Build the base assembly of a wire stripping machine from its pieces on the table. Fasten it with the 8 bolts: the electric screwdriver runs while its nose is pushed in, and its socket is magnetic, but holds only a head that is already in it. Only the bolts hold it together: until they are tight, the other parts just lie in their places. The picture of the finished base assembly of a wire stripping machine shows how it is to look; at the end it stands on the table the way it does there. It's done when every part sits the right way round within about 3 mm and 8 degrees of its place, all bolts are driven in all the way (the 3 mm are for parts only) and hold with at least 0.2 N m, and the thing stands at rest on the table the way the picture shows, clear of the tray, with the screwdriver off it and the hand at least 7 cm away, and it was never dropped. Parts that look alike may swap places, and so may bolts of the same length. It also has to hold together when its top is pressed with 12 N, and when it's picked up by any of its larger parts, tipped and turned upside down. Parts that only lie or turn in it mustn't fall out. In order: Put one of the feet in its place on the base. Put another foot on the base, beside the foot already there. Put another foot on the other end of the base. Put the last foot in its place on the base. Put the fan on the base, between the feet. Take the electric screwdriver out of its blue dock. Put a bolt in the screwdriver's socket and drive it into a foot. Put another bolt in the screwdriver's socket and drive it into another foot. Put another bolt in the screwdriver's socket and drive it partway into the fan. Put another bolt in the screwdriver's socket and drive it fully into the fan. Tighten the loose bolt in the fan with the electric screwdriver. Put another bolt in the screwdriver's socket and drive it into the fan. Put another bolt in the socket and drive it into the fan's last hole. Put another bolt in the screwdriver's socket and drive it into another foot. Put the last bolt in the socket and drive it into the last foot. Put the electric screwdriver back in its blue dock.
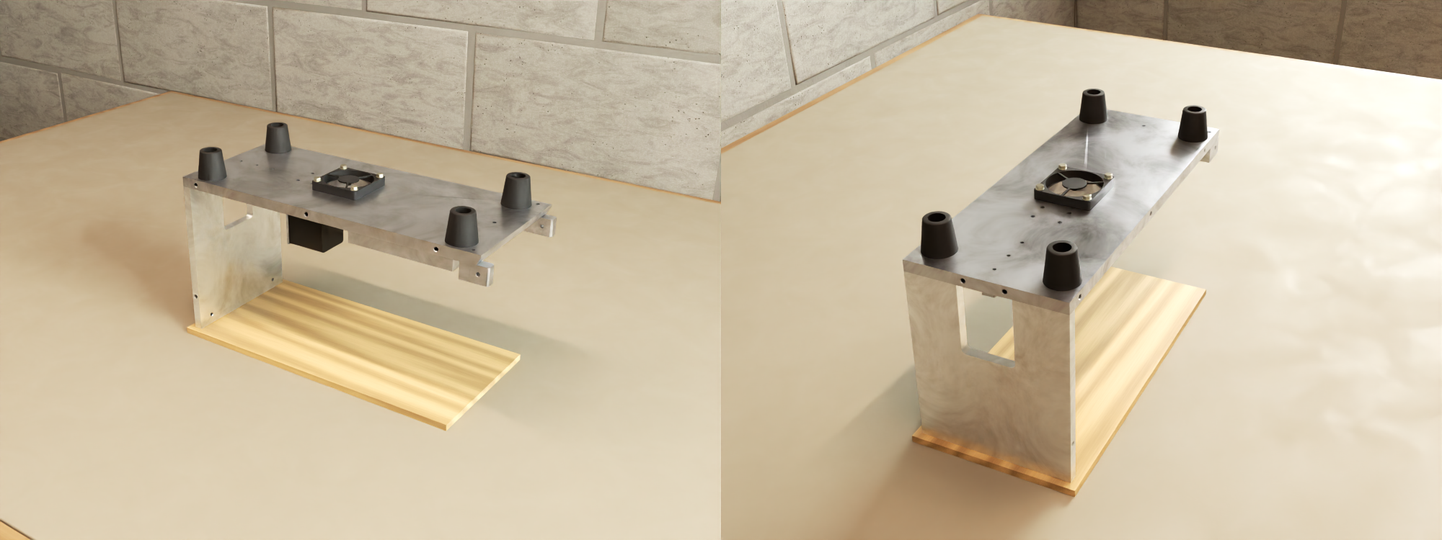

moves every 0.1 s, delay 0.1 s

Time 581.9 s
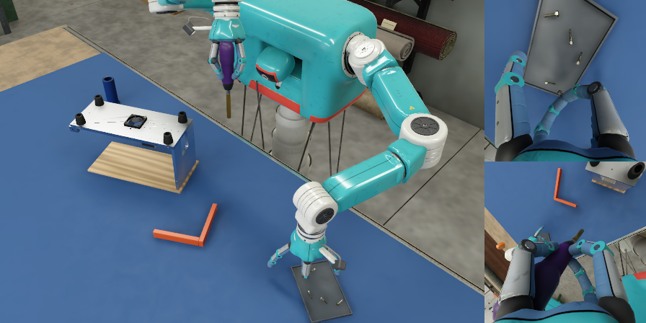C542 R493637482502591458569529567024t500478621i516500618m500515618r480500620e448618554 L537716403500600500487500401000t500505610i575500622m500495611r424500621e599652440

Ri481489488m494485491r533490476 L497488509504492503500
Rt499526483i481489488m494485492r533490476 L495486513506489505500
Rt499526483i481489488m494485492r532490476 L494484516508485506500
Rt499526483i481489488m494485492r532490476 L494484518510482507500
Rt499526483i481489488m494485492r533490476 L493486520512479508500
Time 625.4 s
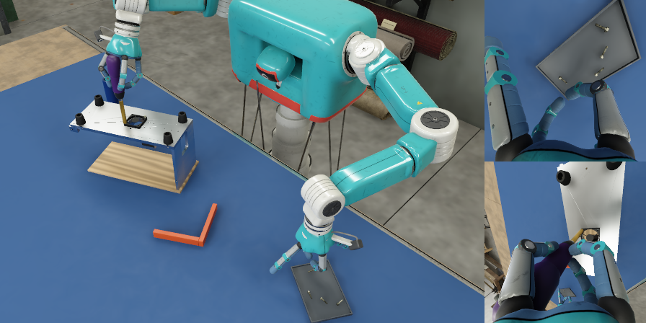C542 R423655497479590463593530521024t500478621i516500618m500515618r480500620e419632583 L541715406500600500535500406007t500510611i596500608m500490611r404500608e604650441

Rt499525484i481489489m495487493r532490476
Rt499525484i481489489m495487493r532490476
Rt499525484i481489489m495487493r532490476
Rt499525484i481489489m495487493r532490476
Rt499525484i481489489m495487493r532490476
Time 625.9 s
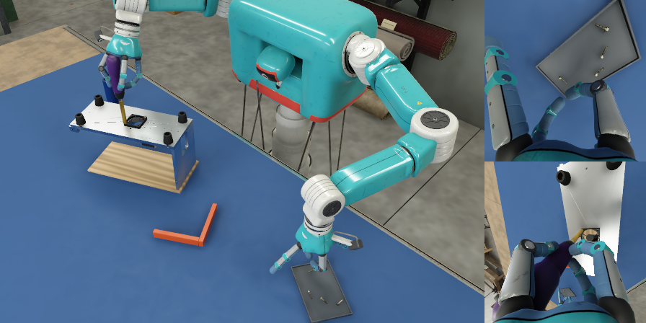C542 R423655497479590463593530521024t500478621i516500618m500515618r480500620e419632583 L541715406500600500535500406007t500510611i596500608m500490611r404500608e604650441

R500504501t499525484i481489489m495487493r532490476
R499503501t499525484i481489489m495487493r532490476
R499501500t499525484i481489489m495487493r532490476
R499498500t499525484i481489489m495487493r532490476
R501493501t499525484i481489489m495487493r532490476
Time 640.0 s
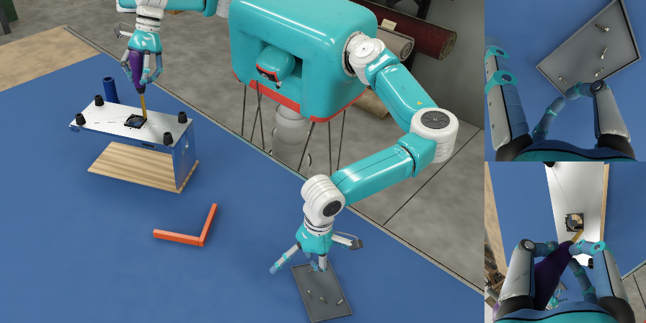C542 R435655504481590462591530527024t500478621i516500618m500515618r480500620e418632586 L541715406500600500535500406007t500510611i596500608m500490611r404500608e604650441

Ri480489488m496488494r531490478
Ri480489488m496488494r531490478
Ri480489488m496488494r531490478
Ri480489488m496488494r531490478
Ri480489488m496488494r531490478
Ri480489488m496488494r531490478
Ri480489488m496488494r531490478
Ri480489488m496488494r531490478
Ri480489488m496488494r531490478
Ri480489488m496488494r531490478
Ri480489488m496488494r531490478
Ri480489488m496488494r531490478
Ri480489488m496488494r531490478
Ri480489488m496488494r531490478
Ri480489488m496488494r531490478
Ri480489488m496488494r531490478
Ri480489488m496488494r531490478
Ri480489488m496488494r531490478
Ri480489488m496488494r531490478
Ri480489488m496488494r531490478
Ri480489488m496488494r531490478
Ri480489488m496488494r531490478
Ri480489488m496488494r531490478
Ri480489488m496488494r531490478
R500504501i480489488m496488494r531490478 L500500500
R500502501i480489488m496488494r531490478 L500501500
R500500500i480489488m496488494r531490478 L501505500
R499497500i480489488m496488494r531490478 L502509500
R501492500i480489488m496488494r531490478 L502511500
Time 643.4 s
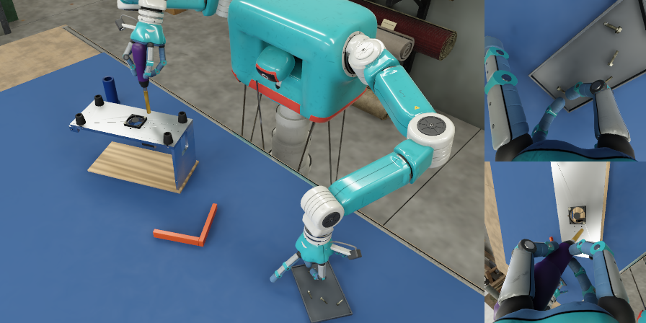C542 R442647501483591462590529531024t500478621i517500618m500515619r480500620e422627579 L542724406500600500535500406007t500510611i596500608m500490611r404500608e603654441

R543488486500489500500i480489488m496488494r531490478 L500504501
R544489487500488499500i480489488m496488494r531490478
R544491486500488499500i480489488m496487494r531490478 L501501501
R543492484500488500500i480489488m496487494r531490478
R544492484500488500500i479489488m496487494r531490478
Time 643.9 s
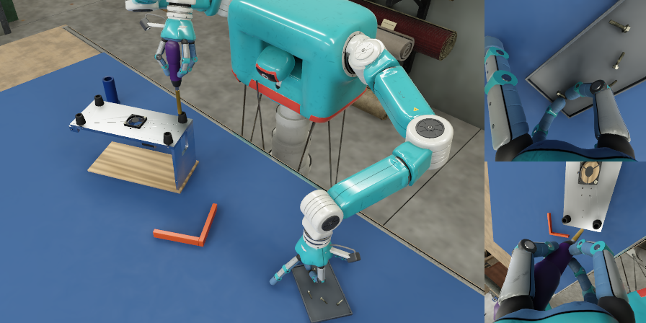C542 R463643493492591460583528548024t500478621i517500618m500515619r480500620e430623569 L542726406500600500535500406006t500510611i596500608m500491610r404500608e603654441

R544491484499488500500i479489487m496487493r531490478 Lm500498502
R542491485499489500500i479489487m496487493r531490478
R540491487499491500500i479489487m496487493r531490478
R533491489499493500500i479489487m496487493r531490478
R523492492i479489487m496487493r531490478 Lm500497503
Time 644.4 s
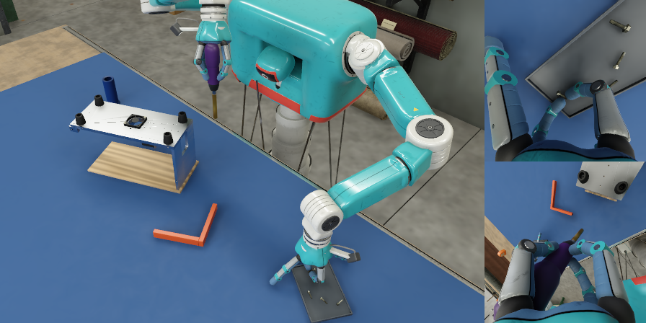C542 R488639483501591459570529565024t500478621i516500618m500515619r480500620e446619555 L542726406500600500535500406006t500510611i596500608m500491610r404500608e603654441

R513494495500498499500i479489487m496487493r531490478
Ri479489487m496487493r531490478
Ri479489487m496487493r531490478 Lm500497503
Ri479489487m496487493r531490478
Ri479489487m496487493r531490478
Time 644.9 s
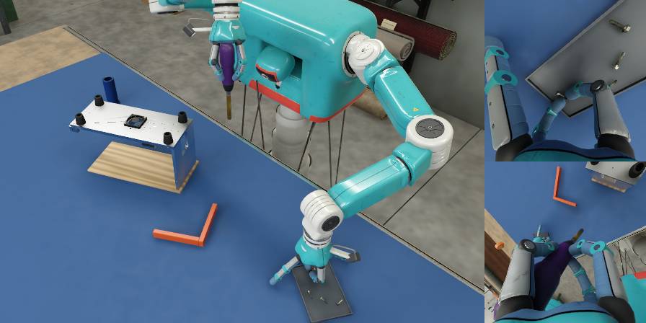C542 R493638481503591459569528567024t500478621i516500618m500515619r480500620e449618554 L542726406500600500535500406006t500510611i596500608m500491611r404500608e603654441

Ri479489487m496487493r531490478
Ri479489487m496487493r531490478 Lm500496503
Ri479489487m496487493r531490478
Ri479489487m496487493r531490478 Lt500495500m500503501
Ri479489487m496487493r531490478 Lm500504501
Ri479489487m496487493r531490478 Lt500495500m500504500
Ri479489487m496487493r531490478
Ri479489487m496487493r531490478 Lt500498498i499500501m500503498r501500501
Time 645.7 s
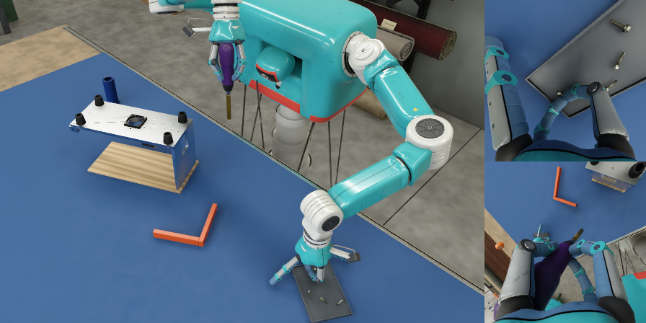C542 R493638481503591459569528567024t500478621i516500618m500515619r480500620e449618554 L542726406500600500535500406000t500505612i596500608m500494611r404500608e603654441

Ri479489487m496487493r531490478 Lt500497497i497500502m500505496r503500503
Ri479489487m496487493r531490478 Lt500496497i496500503m500506496r504500504
Ri479489487m497487493r531490478 L500501501i496500503r505500504
Ri479489487m497487493r531490478 Li495500504m500507496r505500504
Ri479489487m497487493r531490478 Lt500495496i495500504m500507495r504500503
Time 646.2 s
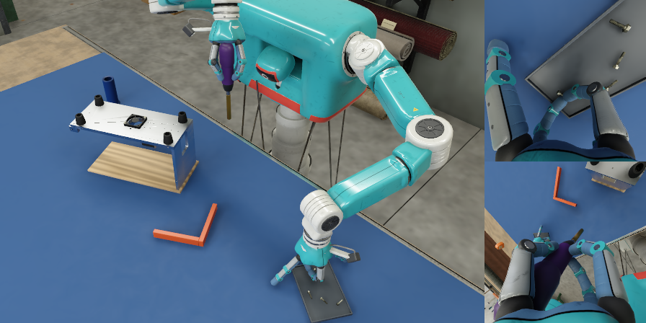C542 R493638481503591459569528567024t500478621i516500618m500515619r480500620e449618554 L542726406500600500535500406000t500505611i591500612m500494611r409500613e603654441

Ri479489487m497487493r530490478 Lt500494496i495500504m500508494r505500504
Ri479489487m497487493r530490478 Li494500504m500509494r506500504
Ri479489487m497487493r530490478 Lt500493495m500509493
Ri479489487m497487493r530490478 Li494500504
Ri479489487m497487493r530490478 L500500501r505500503
Ri479489487m497487493r530490478 Lm500510493r506500504
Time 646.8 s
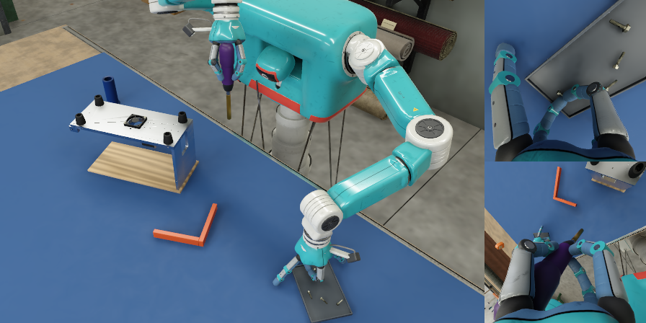C542 R493638481503591459569528567024t500478621i516500618m500515619r480500620e449618554 L542726406500600500535500406000t500505611i587500616m500494611r413500616e603654441

Ri479489487m497487493r530490478 L501498501
Ri479489487m497487493r530490479 L501494501i494500504
Ri479489487m497487493r530490479 L501488501
Ri479489487m497487493r530490479 L501481501t500494495
Ri479489487m497487493r530490479 L501479501
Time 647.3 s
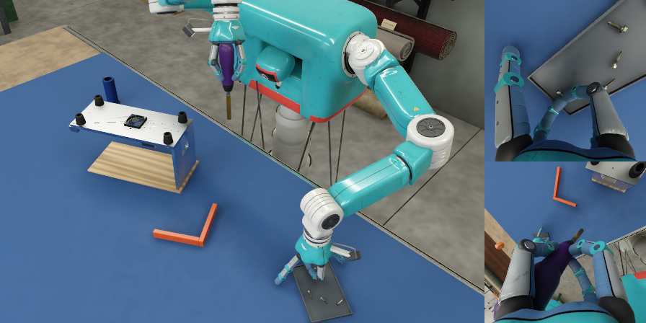C542 R493638481503591459569528567024t500478621i516500618m500515619r480500620e449618554 L542723406500600500535500406000t500505611i582500619m500494611r418500619e604652441

Ri479489487m497487493r530490479 L501483500
Ri479489487m497487493r530490479 L500489500
Ri479489487m497487493r530490479
Ri479489487m497487493r530490479 L500496501m500510492
Ri479489487m497487493r530490479
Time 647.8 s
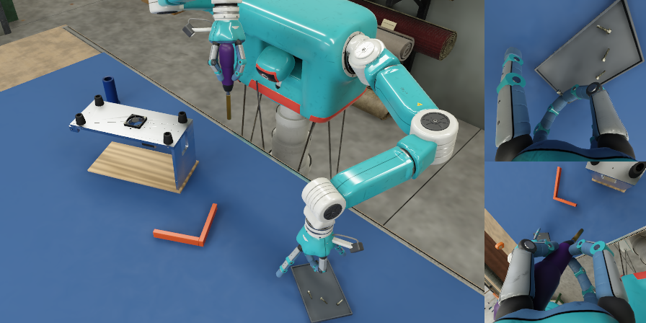C542 R493638481503591459569528567024t500478621i516500618m500515619r480500620e449618554 L542717406500600500535500406000t500505611i581500620m500494611r419500620e604650441

Ri479489487m497487493r530490479
Ri479489487m497487493r530490479
Ri479489487m497487493r530490479
Ri479489487m497487493r530490479
Ri479489487m497487493r530490479
Ri479489487m497487493r530490479 L500496502
Ri479489487m497487493r530490479 L499493503501498501500
Ri479489487m497487493r530490479 L497489506503495503500
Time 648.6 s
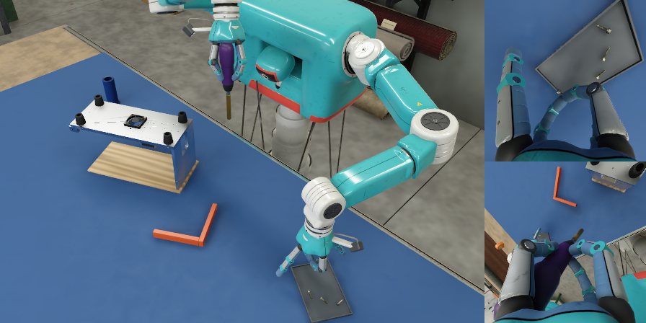C542 R493638481503591459569528567024t500478621i516500618m500515619r480500620e449618554 L541716406500600500535500406000t500505611i581500620m500494611r419500620e604650441

Ri479489487m497487493r530490479 L496486509504493504500
Ri479489487m497487493r530490479 L494484513506490506500
Ri479489487m497487493r530490479 L492483516509487508500
Ri479489487m497487493r530490479 L492485518511485508500
Ri479489487m497487493r530490479 L491487519512483509500t500494496
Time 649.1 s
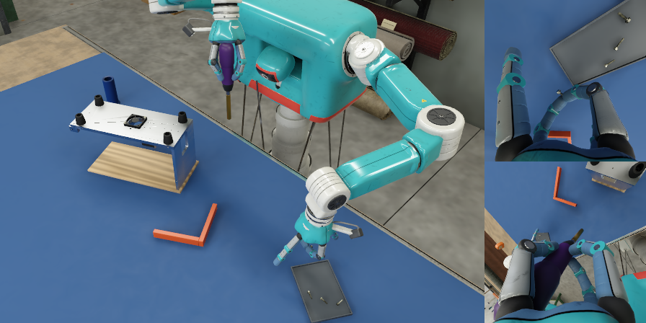C542 R493638481503591459569528567024t500478621i516500618m500515619r480500620e449618554 L538709413488599511552516416000t500505611i581500620m500494611r419500620e608648442

Ri479489487m497487493r530490479 L490489521513483509500
Ri479489487m497487493r530490479 L489489522514483508500
Ri479489486m497487492r530490479 L488490522515483507500
Ri479489486m497487492r530490479 L488491522516484507500
Ri479489486m497487492r530490479 L488492522516485507500
